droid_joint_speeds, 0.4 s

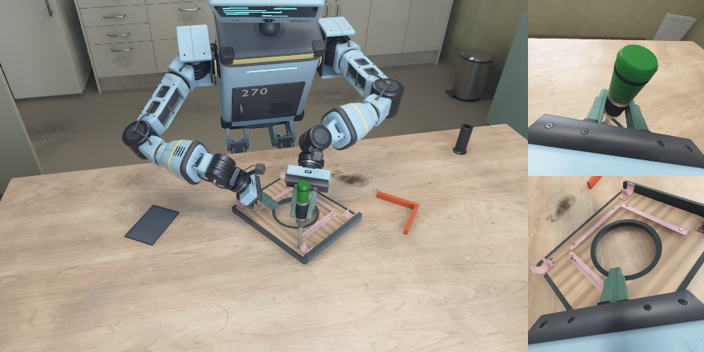R joints 85 39 -66 97 92 -55 138, 531 -67 36, 7 72 -69, 100 -9 1, 0. L joints 114 14 -90 79 -143 47 -120, 715 -34 155, 76 -36 -54, -43 -90 0, 31. Torso joints 354. Base. Camera 1480 -264 876, -79 14 -60, 18 98 -1

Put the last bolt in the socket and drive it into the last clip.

[0.00, 0.00, 0.00, 0.00, 0.00, 0.00, 0.00, 1.00, 0.00, 0.00, 0.00, 0.00, 0.00, 0.00, 0.00, 1.00, 0.000, 0.000, 0.000, 0.000]
